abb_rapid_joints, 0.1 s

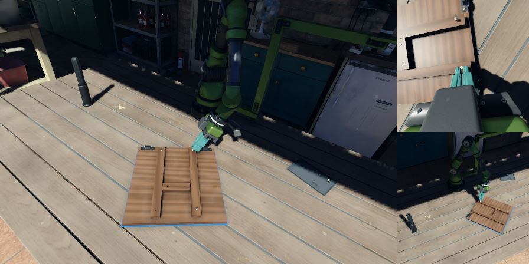R joints -50 17 -7 137 -61 41 127, 279 121 48, 35 -33 -88, -76 -65 -6, 6. Camera 792 431 593, -67 -40 -62, -57 82 8
MoveAbsJ [-49.7,17.0,-6.6,136.6,-60.9,41.3,126.6], vmax, fine, tool0;
g_MoveTo 6.0;

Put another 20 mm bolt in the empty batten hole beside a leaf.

MoveAbsJ [-49.5,16.8,-6.7,136.7,-60.9,41.2,126.4], vmax, fine, tool0;
g_MoveTo 0.0;
